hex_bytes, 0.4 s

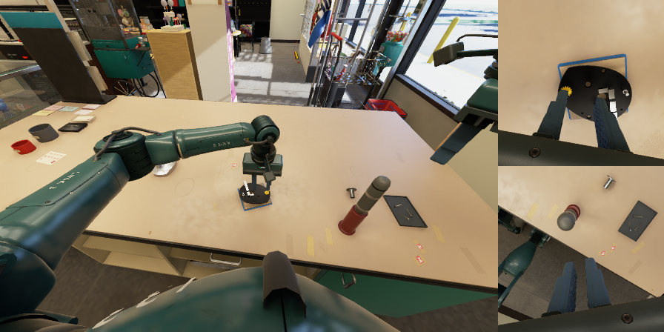R 336 194 235, 0 100 0, 79 0 61, 13. L 40 446 373, 1 100 0, -99 1 11, 32. Base. Camera 506, 0 69 72, 100 0 0

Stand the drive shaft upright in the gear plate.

800800800800800800E207CCBC87E68BE8233D6B3C800800800
